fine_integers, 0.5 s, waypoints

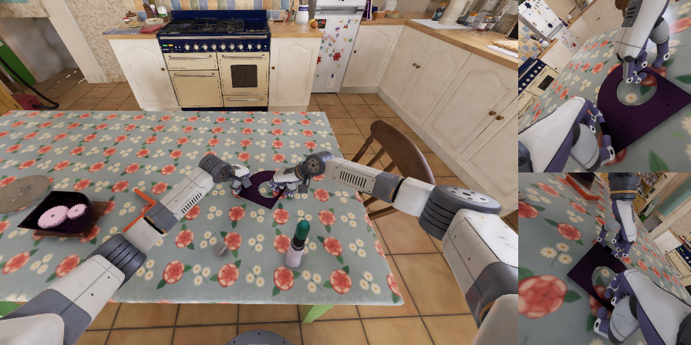R 606 -86 755, 0 0 -100, 44 90 0, 8, tips 18 30 106, 18 64 107, 6 43 74, -10 40 66, -21 39 59. L 628 69 760, 0 0 -100, -87 50 0, 9, tips 17 -31 106, 18 -64 107, 6 -45 62, -10 -44 56, -22 -42 51. Base. Camera 129 0 1380, 69 0 -73, 0 -100 0
60617,-8635,75545,7047,30610,70,828,1771,3007,10628,1774,6361,10736,616,4310,7365,-971,3980,6560,-2136,3889,5944,62842,6898,76030,-15755,27169,-19,908,1708,-3053,10641,1789,-6427,10745,640,-4494,6246,-987,-4350,5566,-2162,-4214,5118,0,0,0

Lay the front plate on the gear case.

60629,-8673,75272,7052,30631,13,30,1771,3624,10421,1822,5756,10564,623,4303,6778,-964,3996,5995,-1977,3891,5410,62840,6896,75829,-15790,27172,11,0,1993,-4752,9748,2059,-4828,9842,638,-4496,6238,-989,-4353,5641,-2121,-4129,5197,1,13,-1
